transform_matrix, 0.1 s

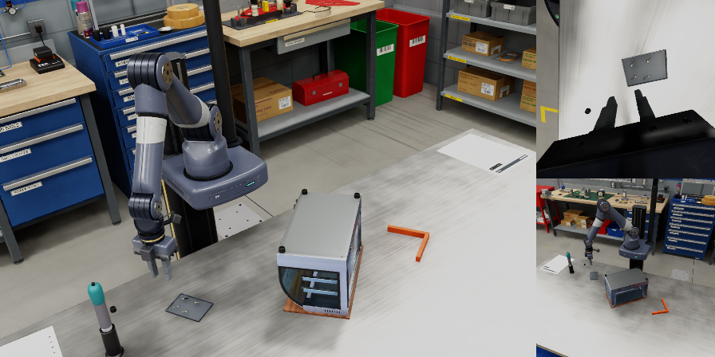R 345 -314 120, 0 0 -100, 83 55 0, 34. Base. Camera 1556 -665 1088, -75 44 -50, 55 83 -9
matrix: -0.552 0.834 0.000 0.345 0.834 0.552 0.003 -0.314 0.002 0.002 -1.000 0.120; gripper: 0.034
base: 0.000 0.000 0.000

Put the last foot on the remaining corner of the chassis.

matrix: -0.469 0.883 -0.003 0.324 0.883 0.469 -0.005 -0.355 -0.003 -0.005 -1.000 0.103
